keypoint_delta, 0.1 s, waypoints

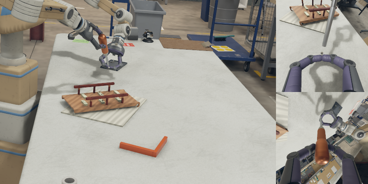R -105 517 1910, 58 54 61, -21 -63 75, 29, tips 0 -24 145, 0 22 146. L -77 685 2039, -20 65 -73, -97 -21 9, 0, tips 0 6 129, 0 -6 129. Base. Camera 739, 3 36 93, 100 -9 0

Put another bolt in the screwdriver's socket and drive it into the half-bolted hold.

R500500500497490510503507489t500524490i500467484 L499491493501503502501503502t500496498i500513488 B500500500
